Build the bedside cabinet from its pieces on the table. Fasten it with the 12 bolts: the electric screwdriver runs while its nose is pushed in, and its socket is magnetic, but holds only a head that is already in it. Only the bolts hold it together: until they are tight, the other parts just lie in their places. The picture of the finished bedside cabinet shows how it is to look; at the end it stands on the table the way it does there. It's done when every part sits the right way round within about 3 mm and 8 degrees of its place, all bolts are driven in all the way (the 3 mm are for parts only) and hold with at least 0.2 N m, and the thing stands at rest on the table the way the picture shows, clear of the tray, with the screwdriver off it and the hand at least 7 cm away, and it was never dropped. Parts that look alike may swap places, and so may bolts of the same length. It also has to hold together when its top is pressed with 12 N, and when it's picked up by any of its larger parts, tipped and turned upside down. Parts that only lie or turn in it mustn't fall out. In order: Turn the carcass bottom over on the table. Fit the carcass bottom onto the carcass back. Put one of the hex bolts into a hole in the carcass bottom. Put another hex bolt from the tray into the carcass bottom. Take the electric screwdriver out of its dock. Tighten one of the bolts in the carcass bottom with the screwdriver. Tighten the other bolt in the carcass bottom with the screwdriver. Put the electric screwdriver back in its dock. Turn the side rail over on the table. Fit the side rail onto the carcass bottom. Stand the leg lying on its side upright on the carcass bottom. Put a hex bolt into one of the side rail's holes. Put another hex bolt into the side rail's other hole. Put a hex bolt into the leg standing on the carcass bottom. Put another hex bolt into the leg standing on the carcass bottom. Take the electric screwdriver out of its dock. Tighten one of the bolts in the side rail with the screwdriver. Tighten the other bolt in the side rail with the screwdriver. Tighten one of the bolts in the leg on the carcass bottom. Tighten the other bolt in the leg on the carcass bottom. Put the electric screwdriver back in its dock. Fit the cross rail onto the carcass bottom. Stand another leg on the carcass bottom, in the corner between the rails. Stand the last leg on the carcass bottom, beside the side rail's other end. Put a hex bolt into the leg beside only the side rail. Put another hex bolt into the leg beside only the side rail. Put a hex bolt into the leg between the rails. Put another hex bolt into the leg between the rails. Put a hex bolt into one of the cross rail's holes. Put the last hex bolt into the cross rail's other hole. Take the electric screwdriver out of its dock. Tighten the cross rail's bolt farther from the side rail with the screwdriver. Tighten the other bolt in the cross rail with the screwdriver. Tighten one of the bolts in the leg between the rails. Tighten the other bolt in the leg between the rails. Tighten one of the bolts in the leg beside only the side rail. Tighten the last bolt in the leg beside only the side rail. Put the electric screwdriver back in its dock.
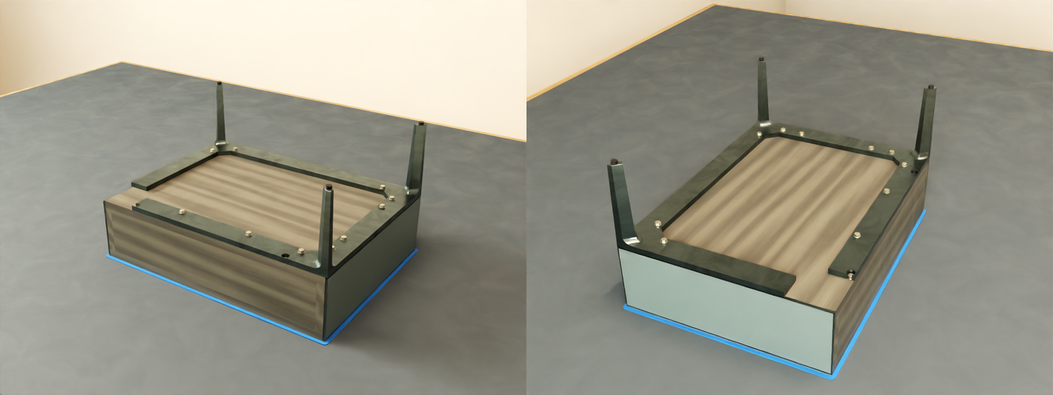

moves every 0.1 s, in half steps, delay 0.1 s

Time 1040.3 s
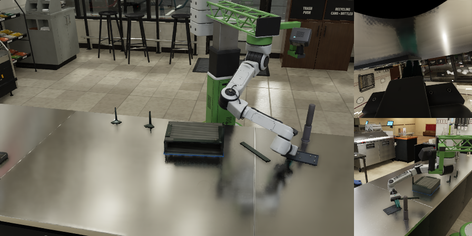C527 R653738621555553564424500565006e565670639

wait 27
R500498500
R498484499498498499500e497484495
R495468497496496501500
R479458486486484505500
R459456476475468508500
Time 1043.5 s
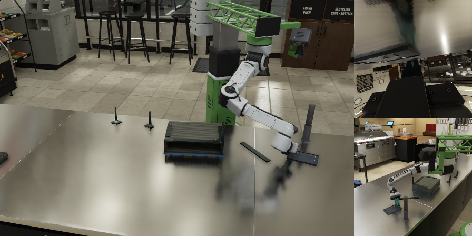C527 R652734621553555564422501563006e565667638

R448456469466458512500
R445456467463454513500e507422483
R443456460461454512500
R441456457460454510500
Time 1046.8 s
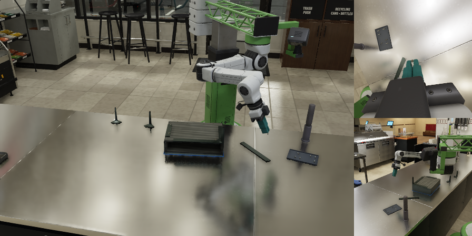C527 R599687581542591492454513412006e535642662

B461481499
R499498502 B455479499
B452476499
B451475499
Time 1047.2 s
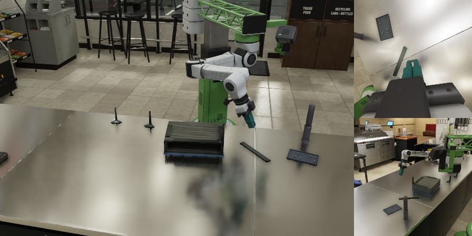C527 R586687595542590492454513412006e522642676

B450475499
B451476499
B455477499
B460480499
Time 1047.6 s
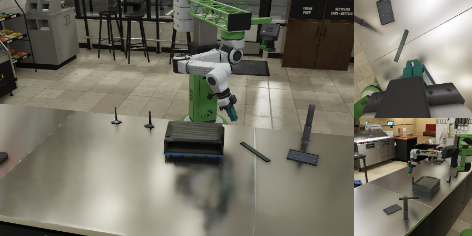C527 R567687613542590491453513413006e504642694

B466483499
B473486499
B481491499
B490496500
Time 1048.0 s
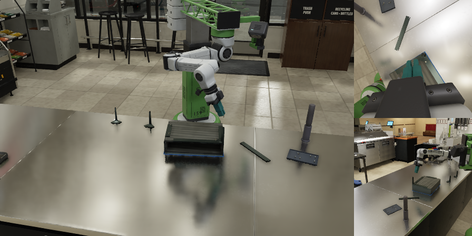C527 R555687625542590491453513413006e492642706

hold
hold
hold
hold
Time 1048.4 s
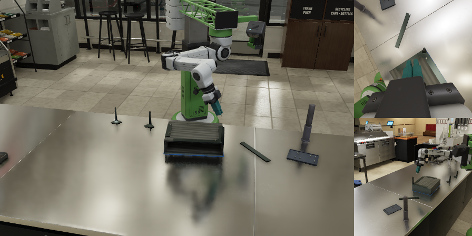C527 R553687627542590491453513413006e490642709

hold
hold
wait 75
R500504500
R500518500
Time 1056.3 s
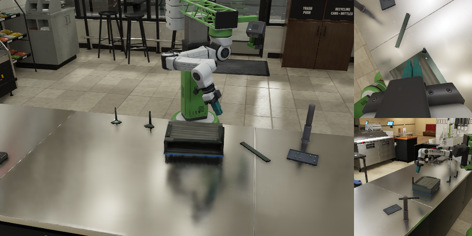C527 R553687627542590491453513413006e490642708

R501536498
R501560498
R500580500e501542502
R499590498
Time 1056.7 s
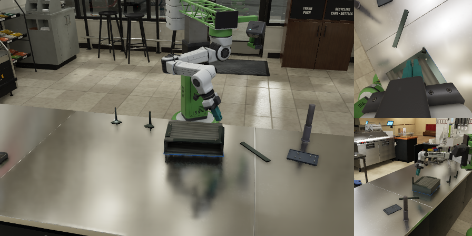C527 R553697627542590492453514413006e490647708

R499588496
R503572497e506538500
R502550501
R499528502
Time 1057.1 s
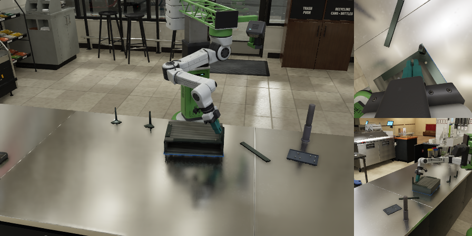C527 R553714626542590491453514413006e491657708

R499516502
hold
hold
hold
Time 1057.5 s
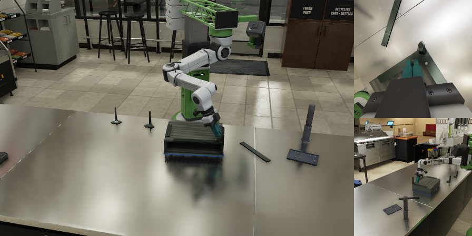C527 R553717626542590491453513413006e492659709

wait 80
R500502500
R501506498
R500506500
R499504502
hold
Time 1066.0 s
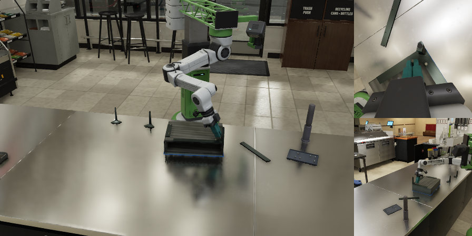C527 R553718626542590491453513413006e492660709

R500502500
R501504498
hold
R501504498
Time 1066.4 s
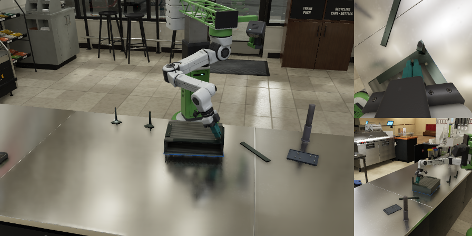C527 R553718626542590491453514413006e492660709

hold
hold
hold
hold
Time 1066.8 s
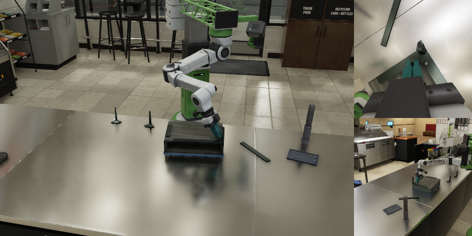C527 R553718626542590491453514413006e492660709

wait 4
R498498499
R498494499
R500490500
R500492500
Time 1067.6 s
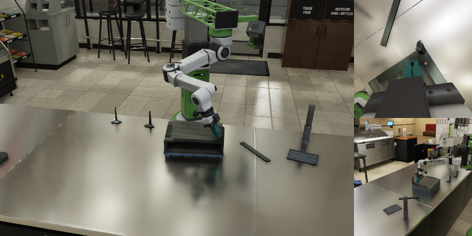C527 R553718626542590491453513413006e492660709

hold
R500498500
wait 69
R499502502
R499506502
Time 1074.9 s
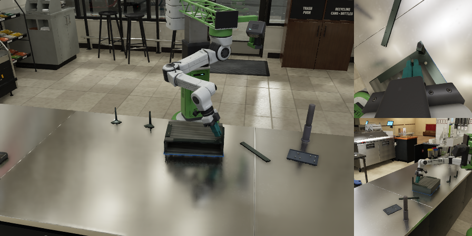C527 R553717626542590491453513413006e492659709

R500506500
R501504498
R502502501
R501502502
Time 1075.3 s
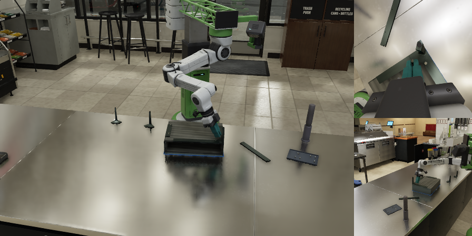C527 R553718626542590491453513413006e492660709

R499502502
hold
R498504499
hold
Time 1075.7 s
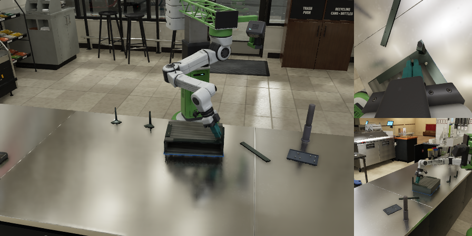C527 R553718626542590491453513413006e492660709

hold
hold
hold
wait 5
R500498500
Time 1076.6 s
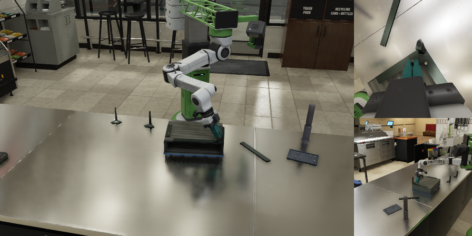C527 R553719626542590491453514413006e492661709

R500492500
R502488501
R502490501
hold
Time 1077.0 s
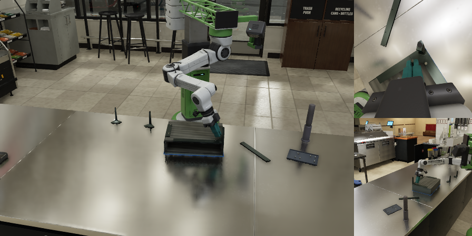C527 R553717626542590491453513413006e492660709

R500496500
Re498492499
hold
hold
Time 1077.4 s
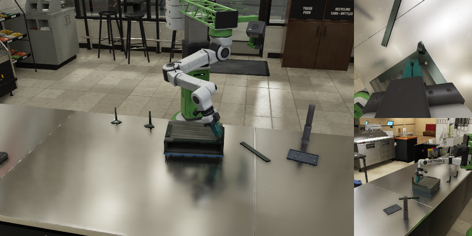C527 R553717626542590491453513413006e492659709

hold
R499500502
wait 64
R500500500
R500502500
R498506499
R499506498
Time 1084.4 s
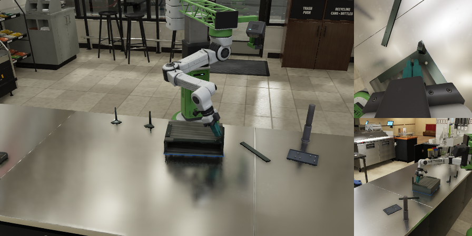C527 R553717626542590491453513413006e492659709

R499504498
R500502500
R499502502
R499502502
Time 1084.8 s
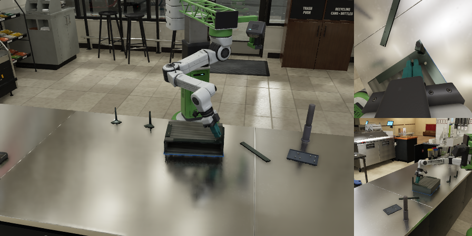C527 R553718626542590491453513413006e492660709

R499502502
hold
R499504502
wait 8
R500500500
R500496500
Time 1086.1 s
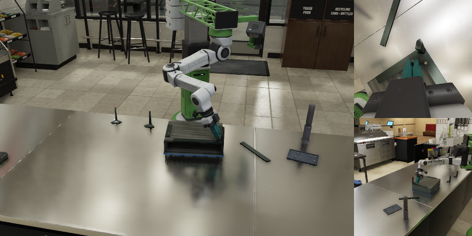C527 R553719626542590491453513413006e492660709

R500492500
R500490500
R500492500
hold
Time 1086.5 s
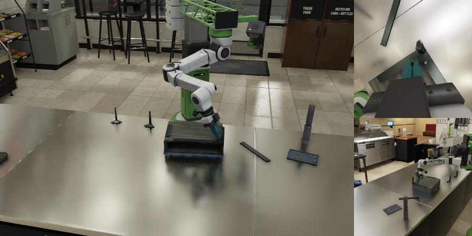C527 R553717626542590491453513413006e492659709

hold
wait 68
R502502501
R501506502
R501506502
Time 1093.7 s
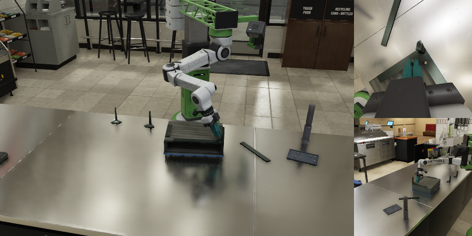C527 R553717626542590491453513413006e492659709

R500504500
hold
R501502502
hold
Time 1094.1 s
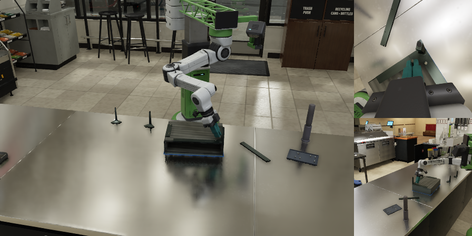C527 R553718626542590491453513413006e492660709

hold
R498500499
R501502498
hold
hold
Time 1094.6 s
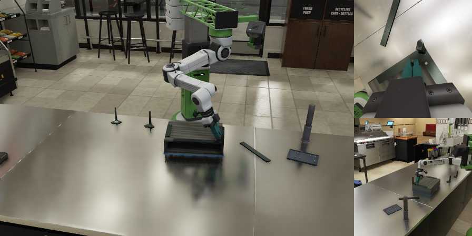C527 R553719626542590491453513413006e492660709

hold
hold
hold
hold
